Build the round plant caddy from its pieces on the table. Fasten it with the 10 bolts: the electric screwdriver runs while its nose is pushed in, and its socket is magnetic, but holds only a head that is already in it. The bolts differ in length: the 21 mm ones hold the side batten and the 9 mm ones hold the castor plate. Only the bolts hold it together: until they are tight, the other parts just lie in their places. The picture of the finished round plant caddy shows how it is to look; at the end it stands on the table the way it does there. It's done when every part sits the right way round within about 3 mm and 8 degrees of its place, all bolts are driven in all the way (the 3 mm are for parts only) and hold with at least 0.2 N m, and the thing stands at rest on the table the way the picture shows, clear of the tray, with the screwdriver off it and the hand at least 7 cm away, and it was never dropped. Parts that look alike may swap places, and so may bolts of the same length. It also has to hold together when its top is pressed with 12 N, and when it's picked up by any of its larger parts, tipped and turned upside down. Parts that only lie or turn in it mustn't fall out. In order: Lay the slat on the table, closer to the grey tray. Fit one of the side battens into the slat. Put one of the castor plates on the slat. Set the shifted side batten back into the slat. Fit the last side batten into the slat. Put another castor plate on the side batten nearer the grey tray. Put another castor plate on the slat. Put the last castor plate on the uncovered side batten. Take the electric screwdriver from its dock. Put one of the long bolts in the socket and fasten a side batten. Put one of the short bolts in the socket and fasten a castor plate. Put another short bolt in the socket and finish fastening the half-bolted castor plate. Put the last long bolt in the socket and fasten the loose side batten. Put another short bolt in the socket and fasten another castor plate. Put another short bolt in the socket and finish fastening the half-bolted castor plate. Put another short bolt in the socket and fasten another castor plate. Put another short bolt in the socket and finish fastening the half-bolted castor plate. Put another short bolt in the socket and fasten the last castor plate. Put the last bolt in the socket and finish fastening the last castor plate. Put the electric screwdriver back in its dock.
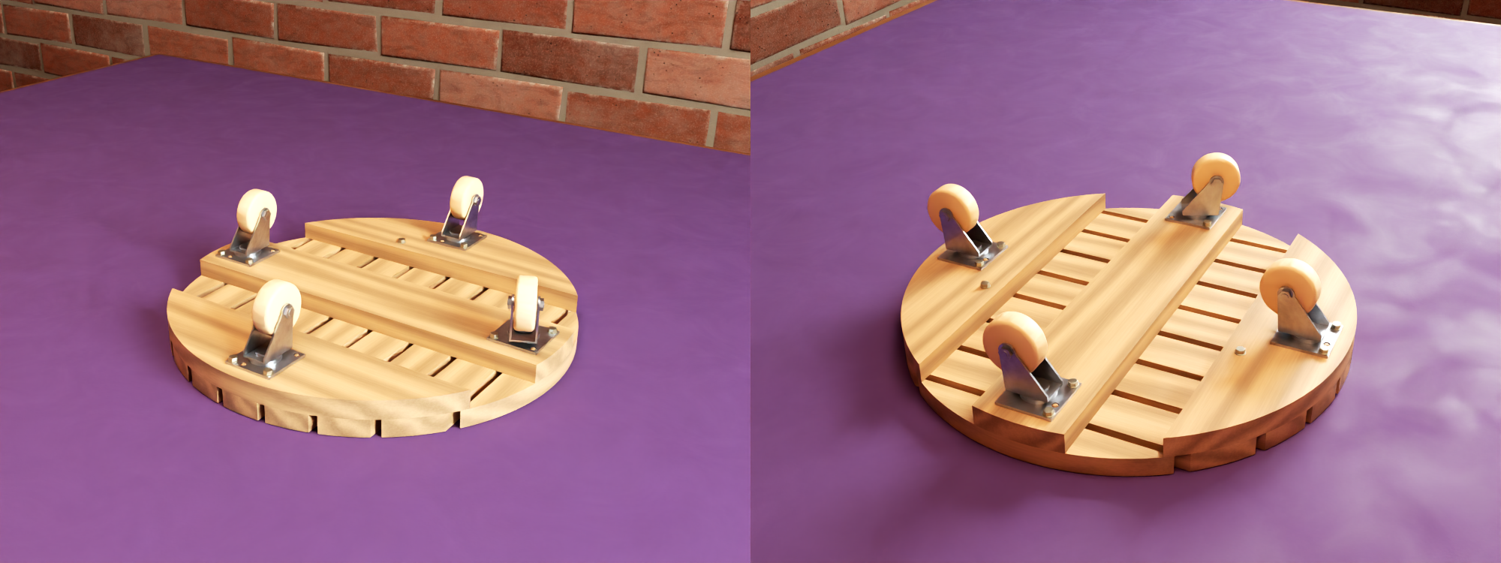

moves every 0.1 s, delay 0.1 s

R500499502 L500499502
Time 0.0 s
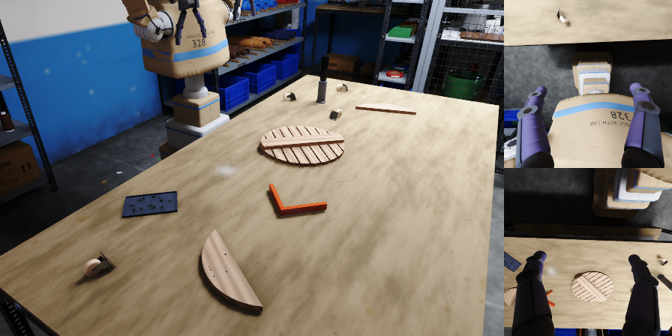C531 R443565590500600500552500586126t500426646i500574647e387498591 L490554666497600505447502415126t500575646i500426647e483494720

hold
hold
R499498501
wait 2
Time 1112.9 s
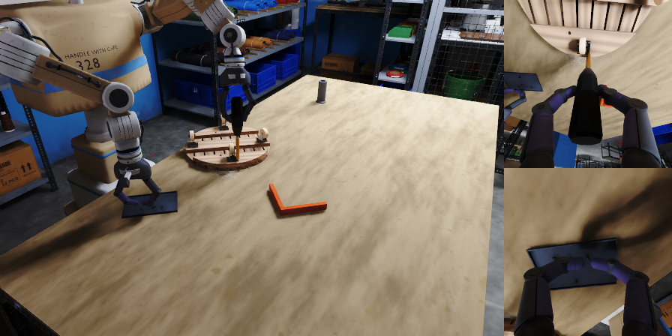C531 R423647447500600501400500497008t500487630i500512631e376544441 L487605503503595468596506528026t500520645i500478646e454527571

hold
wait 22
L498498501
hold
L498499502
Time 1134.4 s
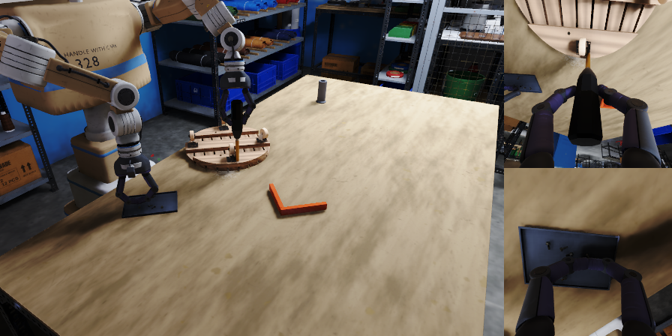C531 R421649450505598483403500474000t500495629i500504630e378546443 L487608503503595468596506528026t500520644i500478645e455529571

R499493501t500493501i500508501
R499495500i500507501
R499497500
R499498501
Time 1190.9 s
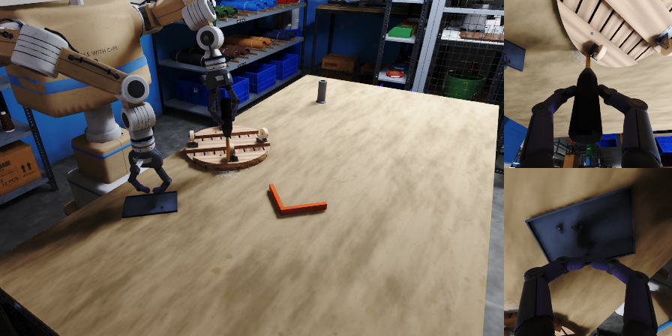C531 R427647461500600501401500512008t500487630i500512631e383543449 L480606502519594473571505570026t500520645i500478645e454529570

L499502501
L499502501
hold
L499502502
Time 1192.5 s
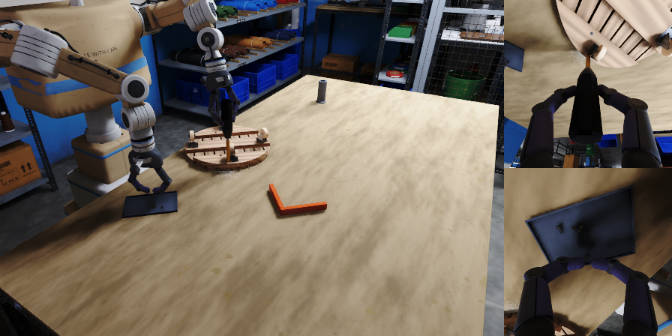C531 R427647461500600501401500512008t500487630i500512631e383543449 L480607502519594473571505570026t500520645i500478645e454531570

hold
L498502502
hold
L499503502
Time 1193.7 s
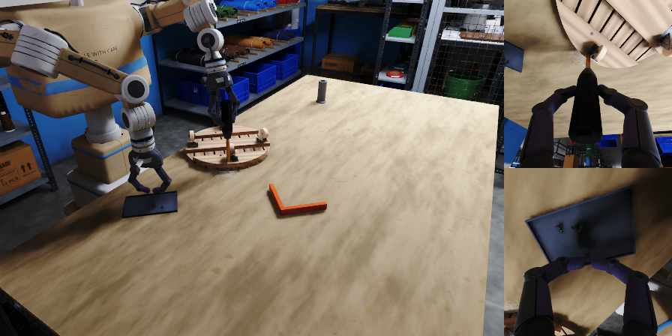C531 R427647461500600501401500512008t500487630i500512631e383543449 L480607502519594473571505570026t500520645i500478645e454531570

Rt500499500i500501500 L499502502i500546472
R500501501
R500503502t500498500i500502500
R500505502499501500500 L499503502
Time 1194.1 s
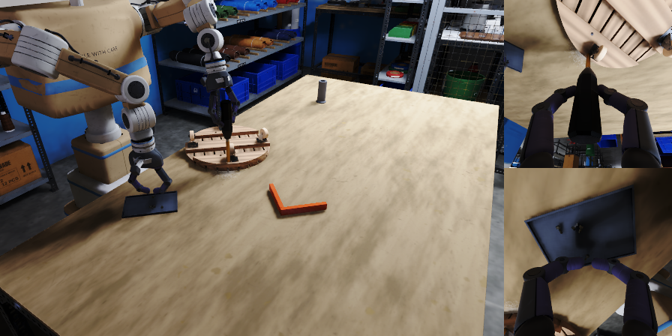C531 R428648461500600501401500512010t500486630i500513631e383543449 L480607502519594473571506570026t500520644i500478646e454532570

R500507501
R499506501 L499502502
R499504501500500499500
R499503500
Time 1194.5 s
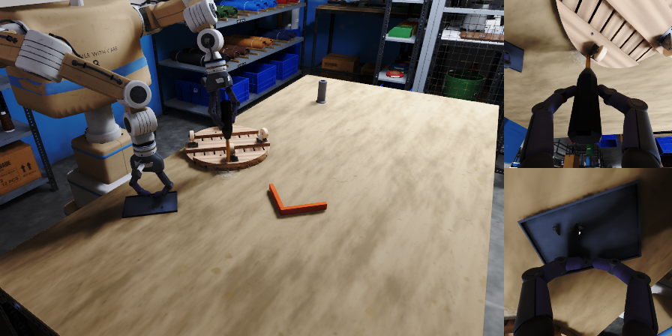C531 R428651462500600500401500512012t500485630i500514631e384546450 L480607502519594473571506570026t500520644i500478646e454532570

L499503502
R499499501
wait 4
Rt500506500i500495500
L499502502
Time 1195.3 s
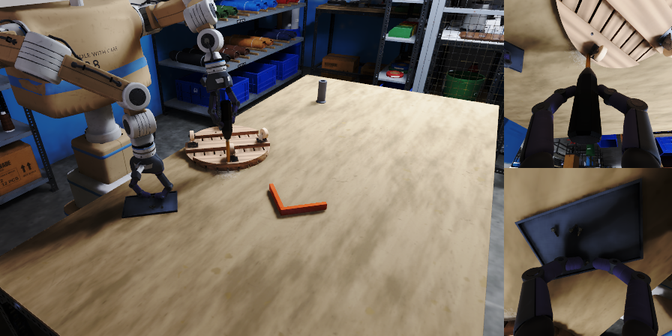C531 R428652461501600500401501512012t500485630i500514631e384547449 L480607502519594473571506570026t500520644i500478646e454532570

Rt500505500i500494500
Rt500504500i500494500
Rt500499499i500498499
Rt500501498i500496497
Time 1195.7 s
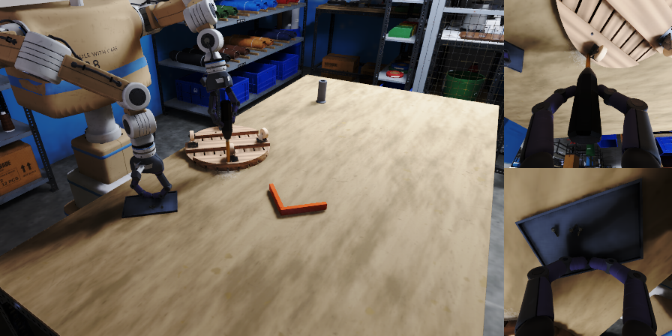C531 R428651461501600500401501512002t500491631i500509632e384546449 L480607502519594473571506570026t500520644i500478646e454532570

R499500501i500495496
Rt500504498
Ri500496498
hold
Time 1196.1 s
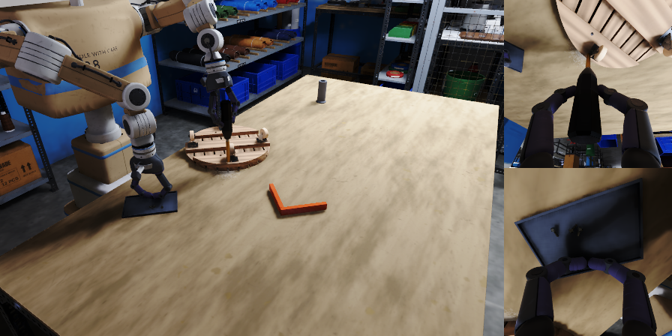C531 R428652461501600500401501512001t500490630i500508630e384547449 L480607502519594473571506570026t500520644i500478646e454532570

Rt500503499
hold
R500498500
R500498498t500503498
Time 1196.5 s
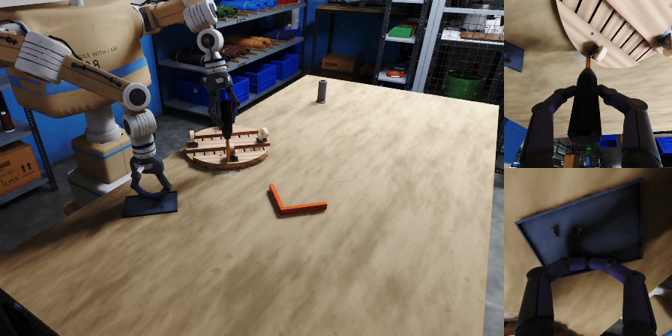C531 R428652461501600500401501512001t500491630i500508631e384547449 L480607502519594473571506570026t500520644i500478646e454532570

R499498496e499506498
R499498495
R498499496e499506498
R499499498
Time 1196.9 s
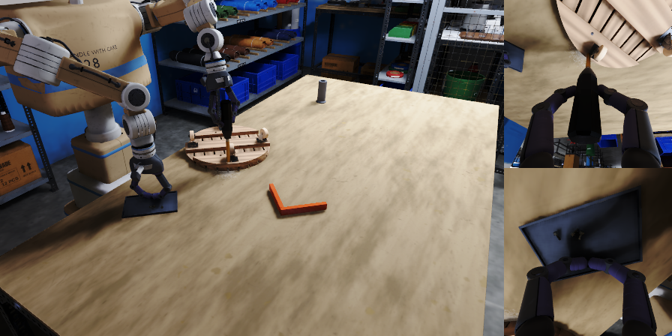C531 R428651460501600500401501512001t500491630i500508631e383548448 L480607502519594473571506570026t500520644i500478646e454531570

hold
hold
hold
L499503502
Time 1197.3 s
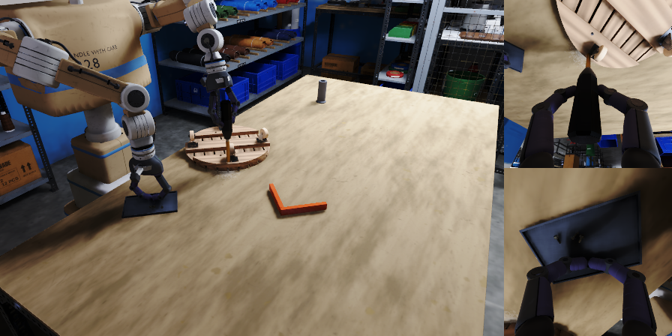C531 R428651459501600500401501512001t500491630i500508631e382548448 L480607502519594473571506570026t500520644i500478646e454531570

hold
Rt500501499i500498499
Rt500499500i500501500
Rt500497500i500503500
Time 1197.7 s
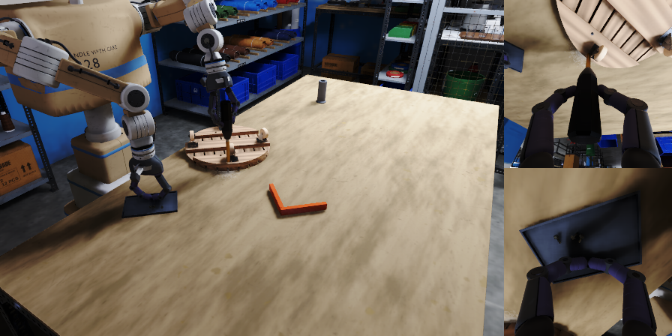C531 R428651459501600500401501512001t500491630i500508631e383548448 L480607502519594473571506570026t500520644i500478646e454531570

Rt500495500i500505500
Rt500495500i500506500
hold
hold
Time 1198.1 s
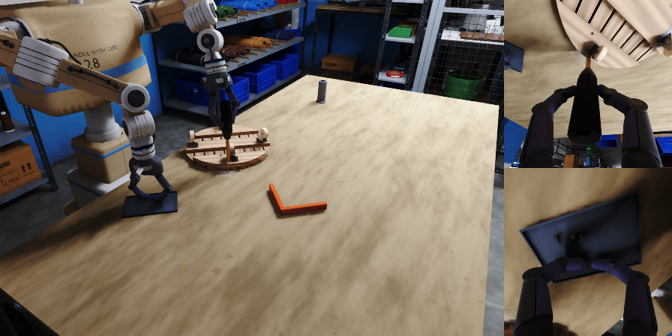C531 R428651459501600500401501512011t500486630i500513631e383548448 L480607502519594473571506570026t500520644i500478646e454531570

hold
hold
hold
hold
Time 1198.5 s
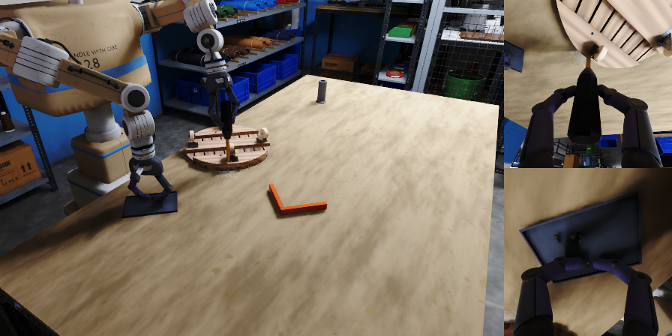C531 R428651459501600500401501512013t500485630i500515631e383548448 L480607502519594473571506570026t500520644i500478646e454531570

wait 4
R499498501
R499497501
R499495501499502500500i500499500
R499493501499503500500
R500491501498505501500t500502499i500498499
R500490502497508501500t500504499i500495498
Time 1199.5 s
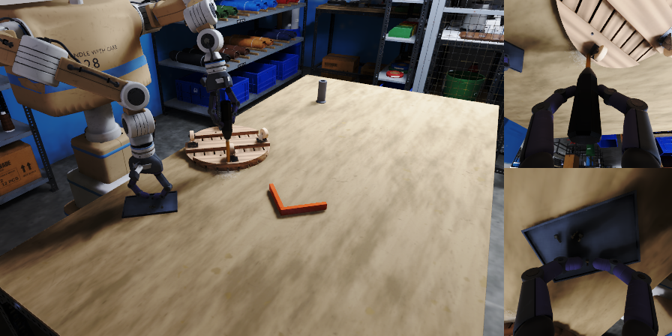C531 R428650459501600499401501515013t500485630i500514631e382547448 L480607502519594473571506570026t500520644i500478646e454531570

R501490503496510501500i500496498
R501492503495512502500t500503499i500496498
R501494503494514503500t500502499i500497499
R500497503493515503500t500499501i500502502
